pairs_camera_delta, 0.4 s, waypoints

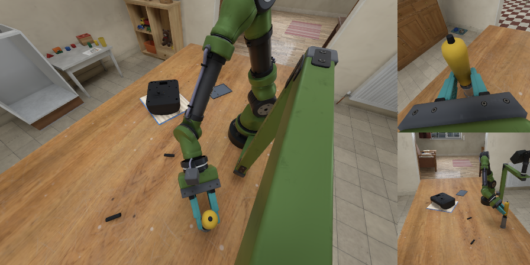R 22 214 330, 23 97 -5, -96 22 -15, 33. Camera 537, 0 -59 -81

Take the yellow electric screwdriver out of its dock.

position x=+1 y=-42 z=-55 rotation rx=+0.3 ry=-0.6 rz=+0.0 grip=-32
